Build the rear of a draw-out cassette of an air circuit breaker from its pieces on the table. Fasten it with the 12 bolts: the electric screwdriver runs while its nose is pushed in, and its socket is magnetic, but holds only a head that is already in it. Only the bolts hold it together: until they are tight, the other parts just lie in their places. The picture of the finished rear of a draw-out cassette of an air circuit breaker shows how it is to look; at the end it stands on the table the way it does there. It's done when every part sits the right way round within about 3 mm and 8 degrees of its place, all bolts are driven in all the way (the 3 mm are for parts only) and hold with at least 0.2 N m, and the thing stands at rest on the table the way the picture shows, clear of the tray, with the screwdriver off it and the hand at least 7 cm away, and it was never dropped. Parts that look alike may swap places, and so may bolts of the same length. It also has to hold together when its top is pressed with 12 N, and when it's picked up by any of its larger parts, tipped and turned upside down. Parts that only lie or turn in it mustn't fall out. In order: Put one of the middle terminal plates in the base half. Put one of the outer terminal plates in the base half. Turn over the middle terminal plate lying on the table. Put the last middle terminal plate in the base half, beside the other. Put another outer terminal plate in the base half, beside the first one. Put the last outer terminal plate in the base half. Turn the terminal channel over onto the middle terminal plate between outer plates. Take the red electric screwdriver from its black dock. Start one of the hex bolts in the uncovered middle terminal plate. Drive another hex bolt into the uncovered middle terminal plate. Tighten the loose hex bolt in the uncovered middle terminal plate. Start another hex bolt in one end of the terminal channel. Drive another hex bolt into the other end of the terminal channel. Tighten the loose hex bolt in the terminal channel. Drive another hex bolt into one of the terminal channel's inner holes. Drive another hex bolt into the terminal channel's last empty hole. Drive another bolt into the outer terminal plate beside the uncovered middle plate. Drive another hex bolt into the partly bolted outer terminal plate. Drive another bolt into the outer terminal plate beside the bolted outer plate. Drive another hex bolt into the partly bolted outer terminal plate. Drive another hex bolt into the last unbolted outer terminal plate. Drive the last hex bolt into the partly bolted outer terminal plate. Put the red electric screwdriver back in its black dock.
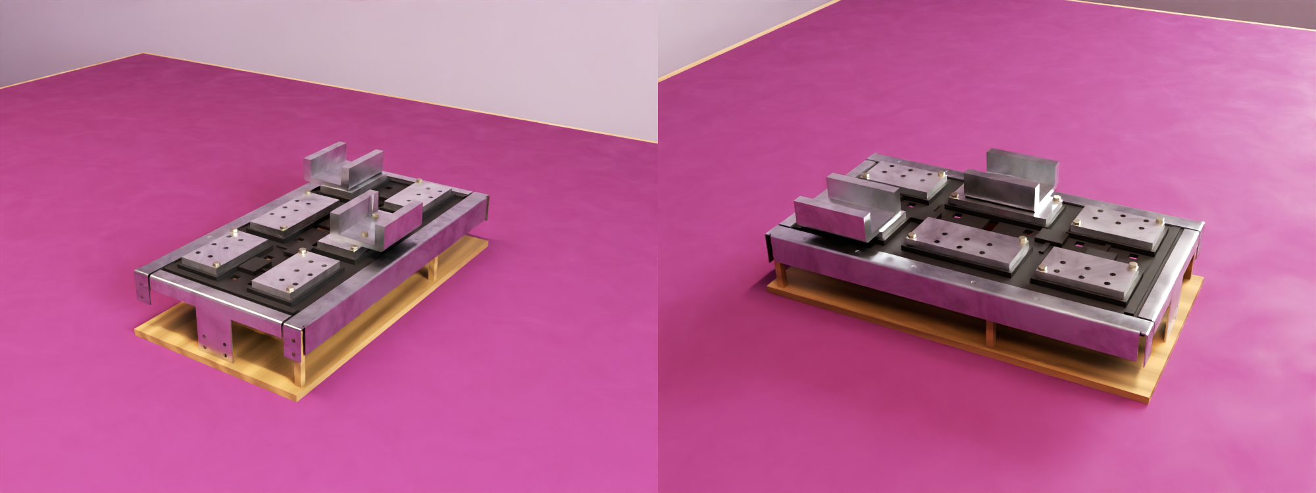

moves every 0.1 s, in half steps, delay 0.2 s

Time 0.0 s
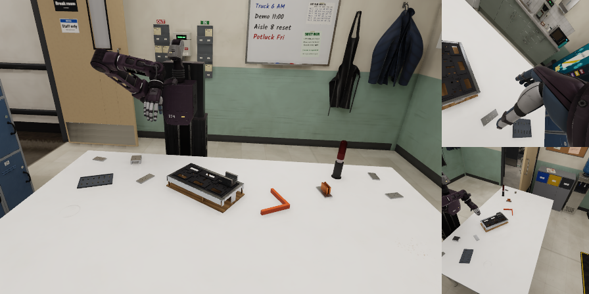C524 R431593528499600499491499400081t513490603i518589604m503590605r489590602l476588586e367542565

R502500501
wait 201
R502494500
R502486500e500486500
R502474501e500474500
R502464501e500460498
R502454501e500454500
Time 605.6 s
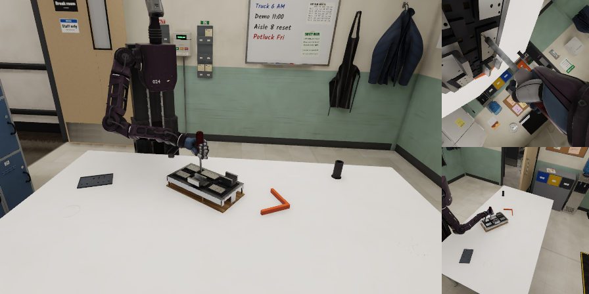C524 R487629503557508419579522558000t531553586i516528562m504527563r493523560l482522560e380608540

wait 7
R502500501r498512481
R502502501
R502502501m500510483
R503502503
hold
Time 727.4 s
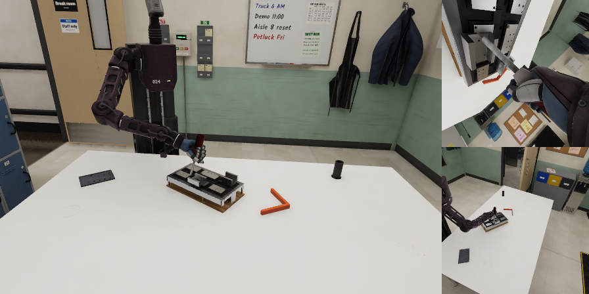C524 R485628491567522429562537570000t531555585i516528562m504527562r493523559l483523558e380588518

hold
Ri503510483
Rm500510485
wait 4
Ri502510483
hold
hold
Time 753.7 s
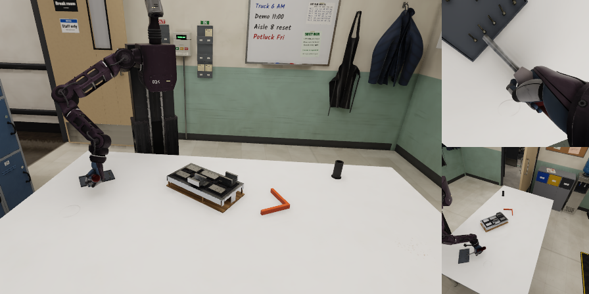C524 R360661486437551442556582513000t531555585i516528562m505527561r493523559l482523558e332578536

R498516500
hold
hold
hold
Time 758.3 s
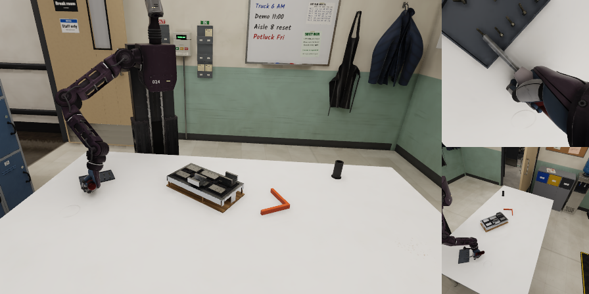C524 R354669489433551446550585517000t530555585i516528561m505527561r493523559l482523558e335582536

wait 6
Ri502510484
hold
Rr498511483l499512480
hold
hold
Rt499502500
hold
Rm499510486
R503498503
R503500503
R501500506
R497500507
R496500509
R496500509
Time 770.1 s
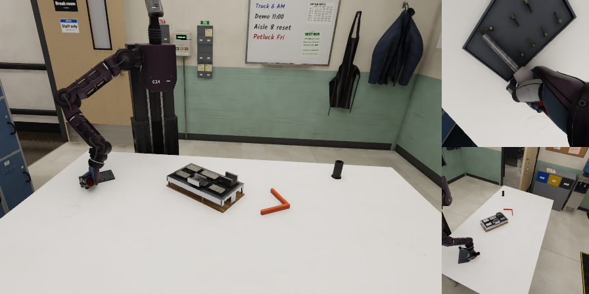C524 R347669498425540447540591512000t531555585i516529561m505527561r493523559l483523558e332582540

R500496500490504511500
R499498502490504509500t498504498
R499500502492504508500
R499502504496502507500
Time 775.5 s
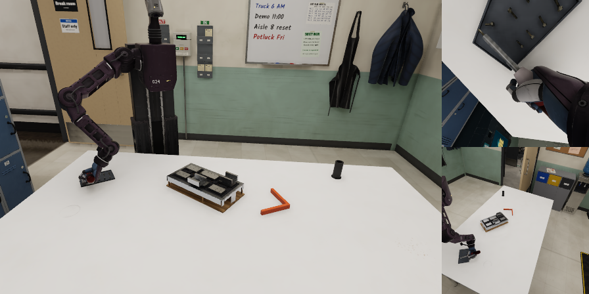C524 R347660497415515449519598497000t531555585i516529561m505527561r493523559l482523558e342578527

hold
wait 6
Rt497504497i501510484l499512479
hold
hold
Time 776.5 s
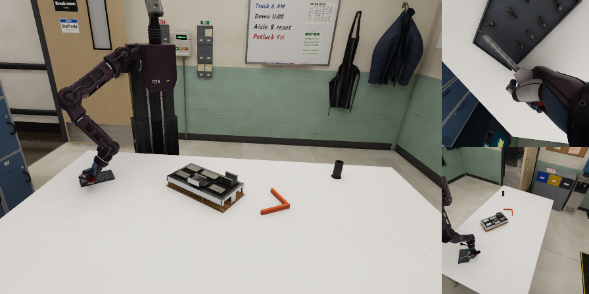C524 R347660497415515449519598497000t530555585i516529561m505527561r493523559l483523558e342578527

Rt498503498
Ri502510484
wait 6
Rt498502499r499512484
hold
hold
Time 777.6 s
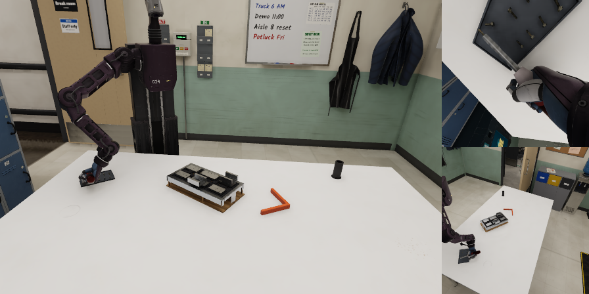C524 R347660497415515449519598497000t530555585i516529561m505527561r493523559l483523558e342578527

hold
Rl498511479
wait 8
R500496502500500498500
R500494502501500494500l499512479
R500492502499500486500
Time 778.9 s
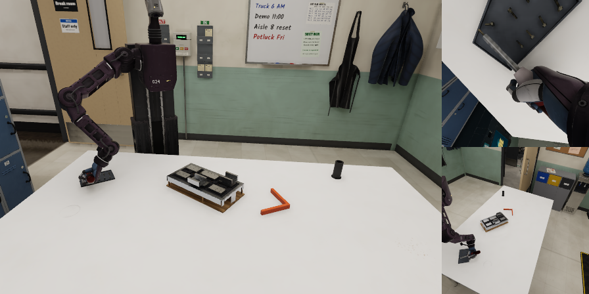C524 R347660497415515449519598497000t531555585i516529561m505527561r493523559l482523558e342578527

R500488500499500480500
R500486500497500472500
R500484500498500467500r498511484
R499482502498500464500i502510484
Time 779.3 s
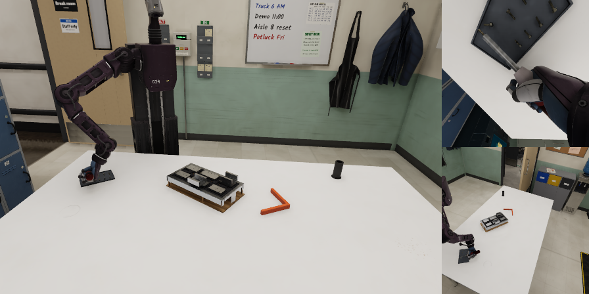C524 R347659497417523449529596497000t531555585i516529561m505527561r493523559l483523558e338575528

R499480502497500462500
R505478503497498462500
R515476503497496462500
R535472502497490468500
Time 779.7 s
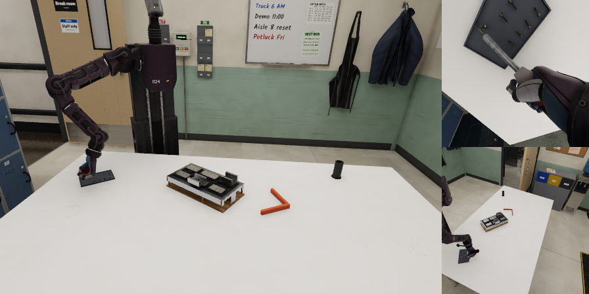C524 R347656497425542449551586495000t531555585i516529561m505527561r493523559l483523558e330566532

R558466501496482474500
R577462502495476481500
R587460502496474484500
R593458501495472487500
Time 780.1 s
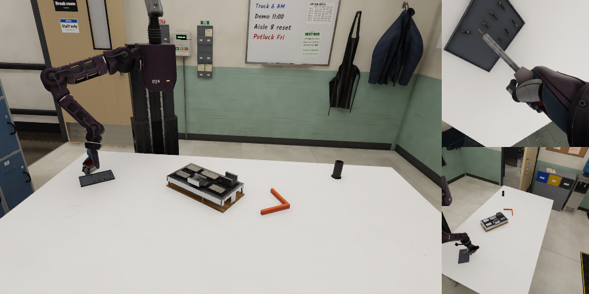C524 R356650497440554441568573498000t531555585i516529561m505527561r493523559l483523558e325559535

R597456500494472485500
R598458497494472485500e516502482
R603460494494472485500
R603464494495470487500
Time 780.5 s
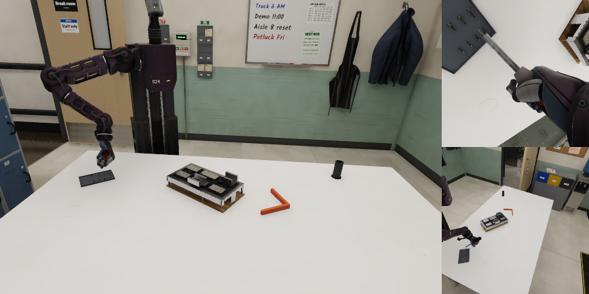C524 R375642497458557429575566509000t531555585i516529561m505527561r493523559l483523558e326559534

R600468497495470487500t498503498
R596472498494470485500
R597474500494470485500
R597476500494470485500
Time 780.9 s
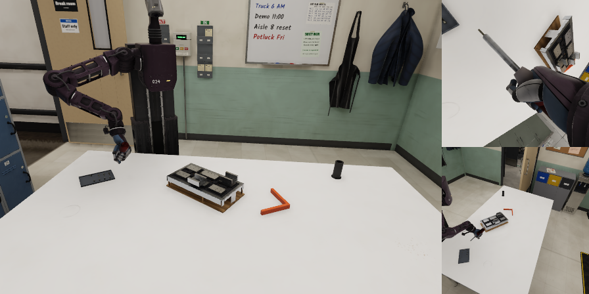C524 R396635496479557421577560523000t531555585i516529561m505527561r493523559l483523558e331561529

R598476499494470485500
R600476499494468485500
R603478500494468485500
R603476500494470485500
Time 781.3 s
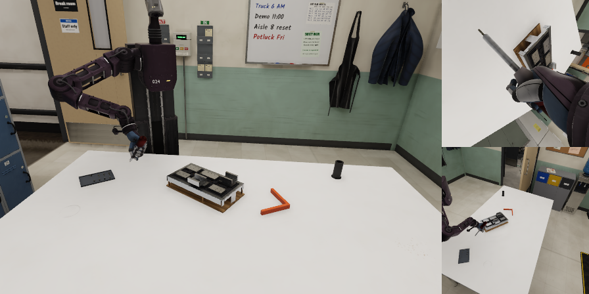C524 R416631496502555416577553537000t531555585i516529561m505527561r493522558l483523558e337565524

R601478501496470484500r498513486e552508467
R600476499496470484500
R600476499494470485500t498503499
R598476499494470485500r499513487l498511480
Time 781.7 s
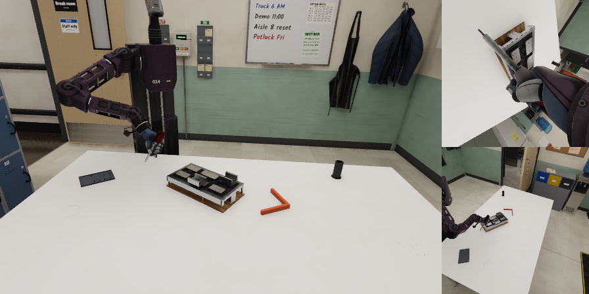C524 R437626495526550417572547551000t531555585i516529561m505527561r493522557l483523558e348569518

R599480501494468485500
R597484500494468485500
R600484497494468485500t498503499
R600486495494470485500
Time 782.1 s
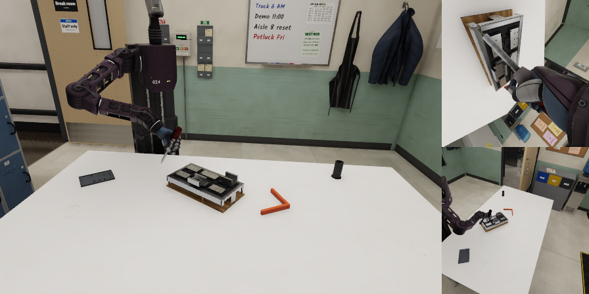C524 R458622495548542423565542564000t531555585i516529561m505527561r493523558l482523558e360570512

R600490495494470485500
R601496494495470487500r498513487
R604502496495468487500t498503498
R602506496497470486500l499511479
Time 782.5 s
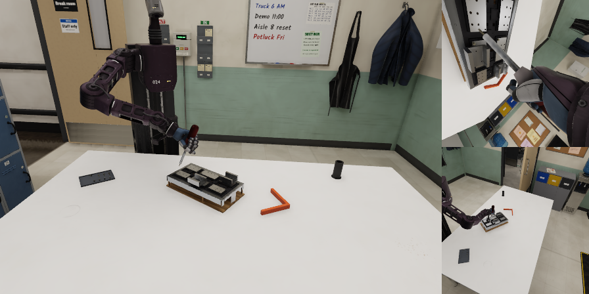C524 R479619494567533434554539574000t531555586i516529561m505527561r493523558l482523558e375568508

R598508495497472486500
R585506494495476489500
R565504497496480491500r498513488
R542506496497486495500
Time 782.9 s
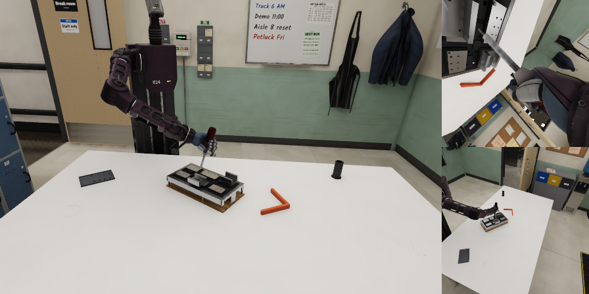C524 R500621493582523448542537583000t531555586i516529561m505527561r493523558l483523558e398564507

R524510496499490496500
R510516498
R502520500500498500500
R498522499
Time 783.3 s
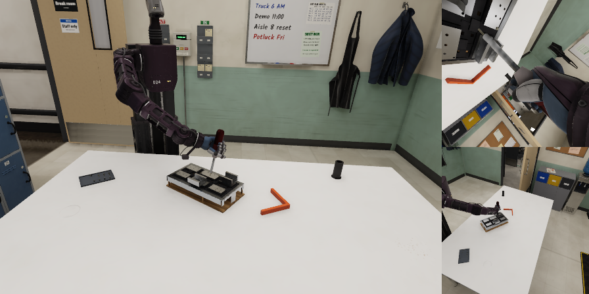C524 R508622492588518456535536586000t531555585i516529561m505527561r493523558l482523558e411565510

R495520497
R496516499500500502500
hold
hold
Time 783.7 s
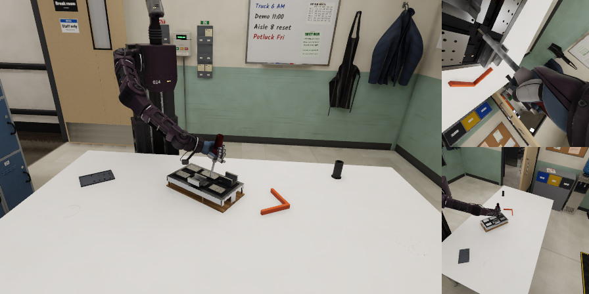C524 R508627492588518457535536586000t531555585i516529561m505527561r493523558l482523558e413568512

R501498504500500502500i502509483
hold
Rr497513488
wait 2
Rm499509485r498513488
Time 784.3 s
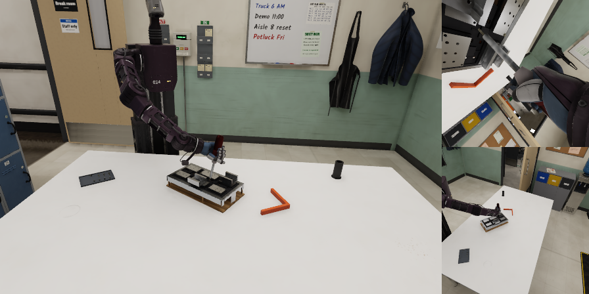C524 R508628492588519457535537586000t531555585i516529561m505527561r492523558l482523558e413569513

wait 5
Rr499513488
hold
hold
hold
Rm500509485
hold
R497502505
R493506506499498502500
hold
R497502503
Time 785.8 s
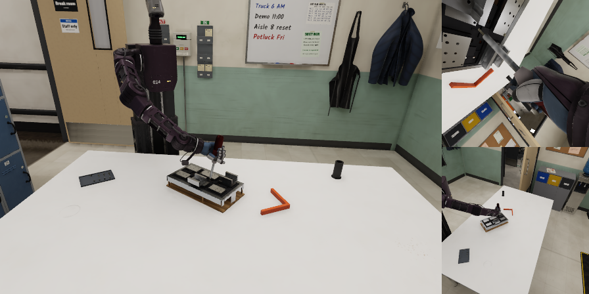C524 R508628492588519457535537586000t531555585i516529561m505527561r493523558l482523558e413569513

R499502502r498513488
R499504502
R500504502
R500504502
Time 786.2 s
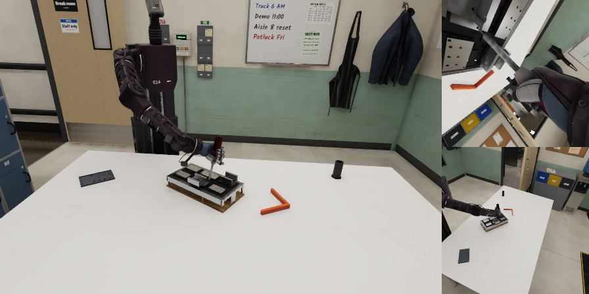C524 R507629492589519457534537586000t531555585i516529561m505527561r493523558l482523558e413569513

hold
R499500504
R500498502
R500498502
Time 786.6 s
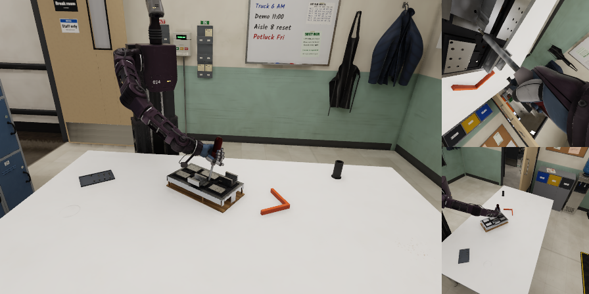C524 R507630492588519457534537586000t531555585i516529561m505527561r493523558l482523558e413570513

hold
hold
hold
Rt497502498
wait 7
Rt498502500
hold
hold
hold
Rt498503499
hold
R501498504500500500500
hold
R499498502501500498500t498503498
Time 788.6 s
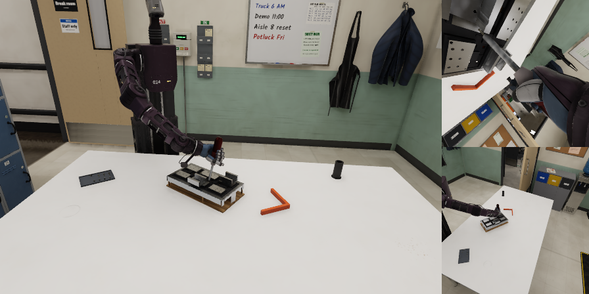C524 R507630492588519457534537586000t531554586i516529561m505527561r493523558l482523558e413570513

R499498502r497513488
R501498504
R503498505
R503500505r498513488
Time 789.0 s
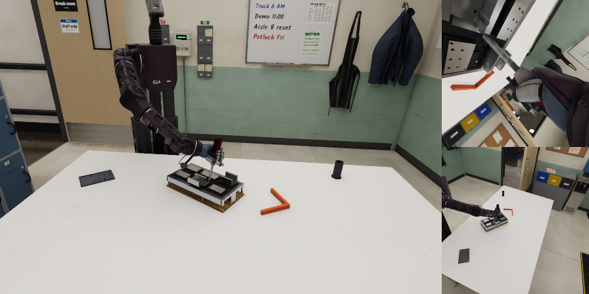C524 R506630492589518457534536587000t531555585i516529561m505527561r492523558l482523558e413571513

Rt498503498m500509486
R500498502502502500500
R493494497506502492500
R486492493508500484500
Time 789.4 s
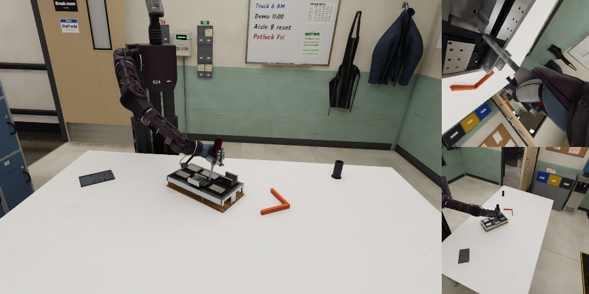C524 R507630492589518457534537587000t531555585i516529561m505527561r492523558l482523558e413571514

R480492492511500479500r499513488
R477492491511500479500
R480494492512500481500
R482494492510500483500t498503499
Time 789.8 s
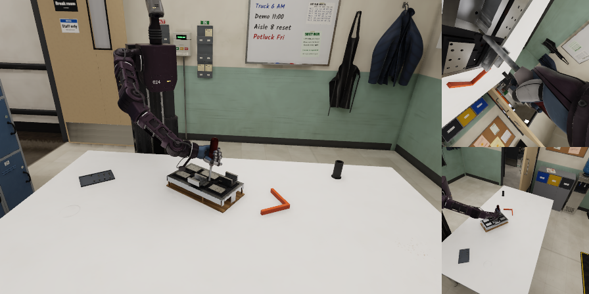C524 R504629490590511458538527588000t531555585i516529561m505527561r493523558l482523558e410574514

R486496495507500488500
R491498498504500493500
R496498501
R498498500
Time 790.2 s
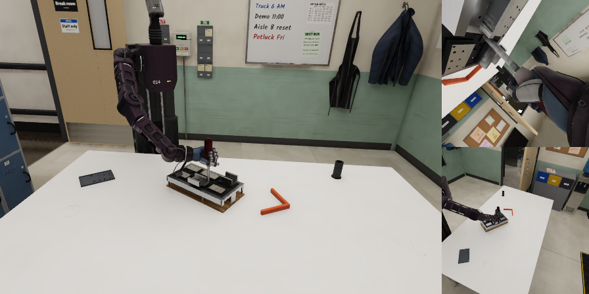C524 R500628488591504459540517590000t531555585i516529561m505527561r493523558l482523558e408579515

hold
hold
hold
hold
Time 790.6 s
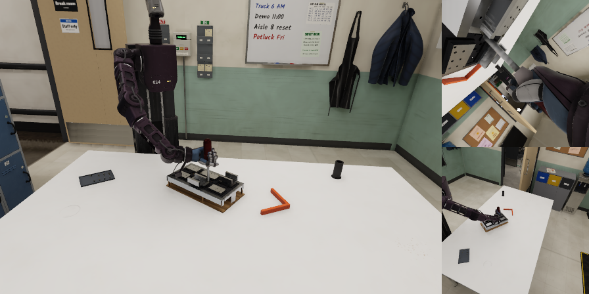C524 R500628488591503459540516590000t531555585i516529561m505527561r493523558l482523558e408580516

R501498504500500502500
hold
Ri501509483r498513488
hold
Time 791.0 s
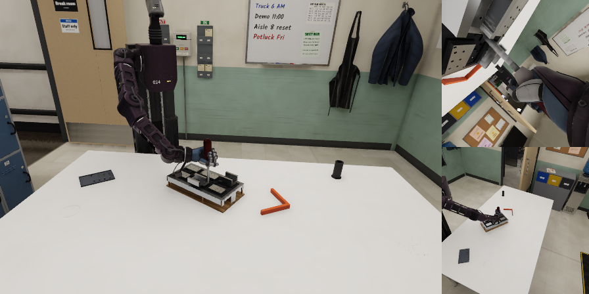C524 R500628488591503459540516590000t531555585i516529561m505527561r493523558l482523558e408580516

hold
hold
hold
hold
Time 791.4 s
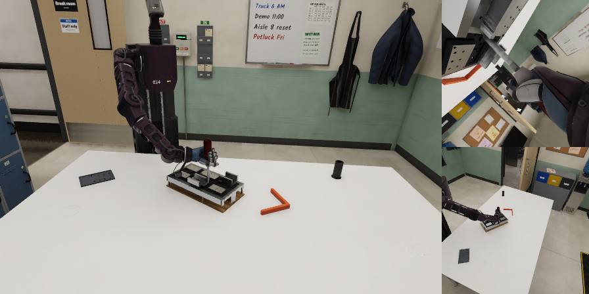C524 R500628488591503459540516590000t531555585i516529561m505527561r493523558l482523558e408580516

Ri502509483
hold
hold
hold
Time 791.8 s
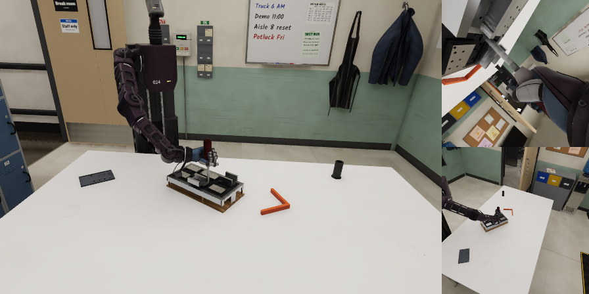C524 R500628488591503459540516590000t531555585i516529561m505527561r493523558l482523558e408580516

hold
R500498502
R502500501
hold
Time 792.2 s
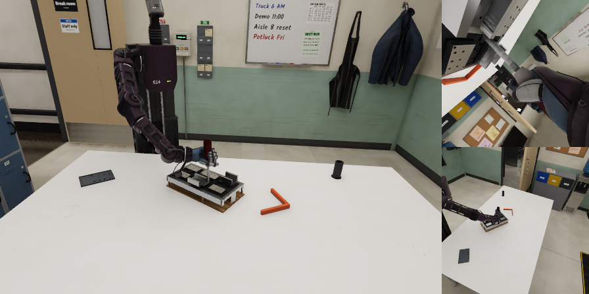C524 R500628488591503459540516590000t531555585i516529561m505527561r493523558l482523558e408580516

R502500501
R503500503m499509485
hold
hold
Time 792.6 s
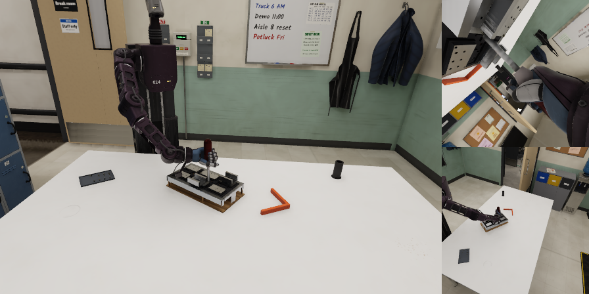C524 R500628488591503459540516590000t531555585i516529561m505527561r493523558l482523558e409580516

R499498504
hold
R499500502
R498500500
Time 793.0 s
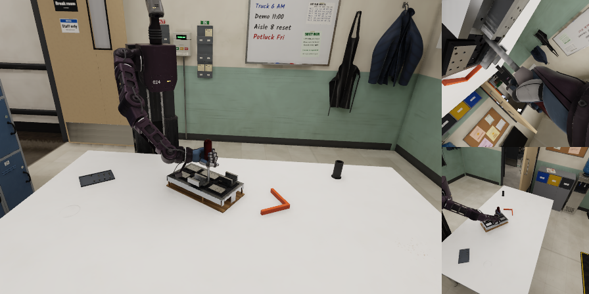C524 R500629488591503459540516590000t531555585i516529561m504527561r493523558l482523558e409580516

R500498500
R502498501
hold
hold
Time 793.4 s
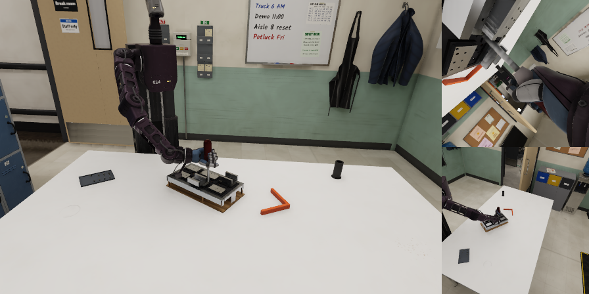C524 R500629488591503459540516590000t531555585i516529561m504527561r493523558l482523558e409580517

R501496504
hold
hold
Rm500509486l498511479
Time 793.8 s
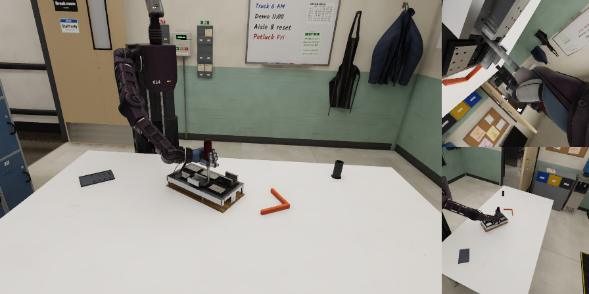C524 R500629488591503459540516590000t531555585i516529561m504527561r493523558l482523558e409580517

Rr497513489
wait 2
R500500502r498513488
R502504501
R502506501
R502508501r499513488l499512479
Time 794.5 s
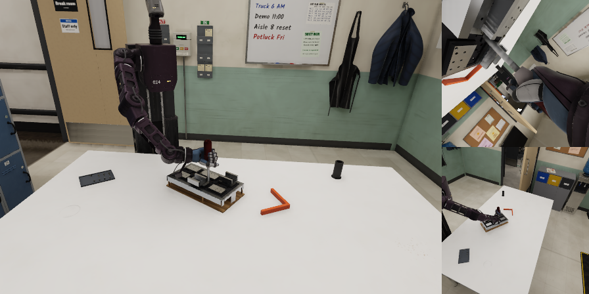C524 R500629488591503459540516590000t531555585i516529561m505527561r492523558l482523558e409580516

hold
R501506504
Rt497503498
R499504504
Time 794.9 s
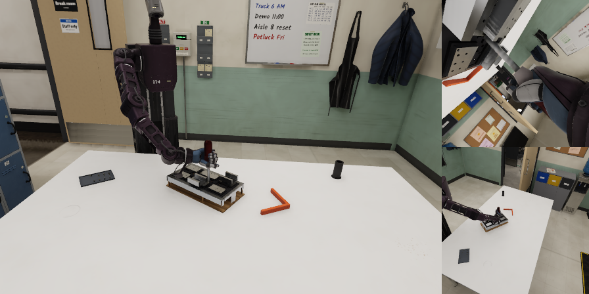C524 R500629488591504459540516590000t531555585i516529561m505527561r493523558l482523558e411581518

hold
R499504502
hold
hold
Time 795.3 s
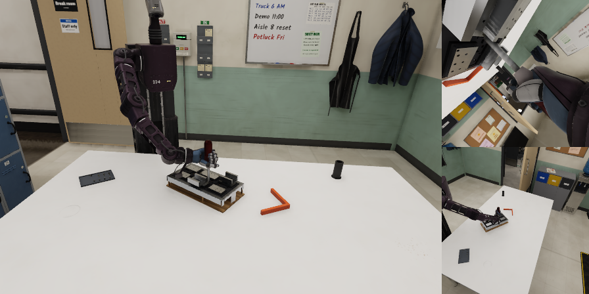C524 R500630488591504459540516590000t530555585i516529561m505527561r493523558l482523558e411581517

hold
hold
hold
Rt498503499
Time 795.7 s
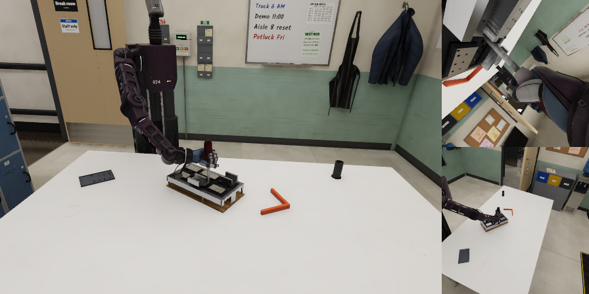C524 R500630488591504459540516590000t530555585i516529561m505527561r493523558l482523558e411581518

hold
Re489528513
R500504502
hold
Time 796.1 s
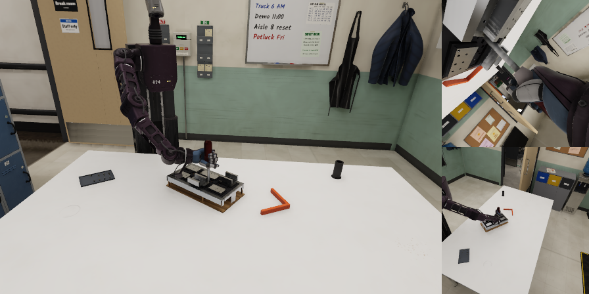C524 R500630488591504459540516590000t530555585i516529561m505527561r493523558l482523558e411581518

R500504500
R502506500
hold
hold
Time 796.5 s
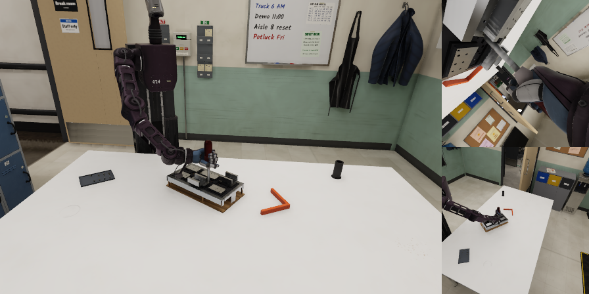C524 R500630488591504459540516590000t530555586i516529561m505527561r493523558l482523558e410584519

hold
hold
hold
hold
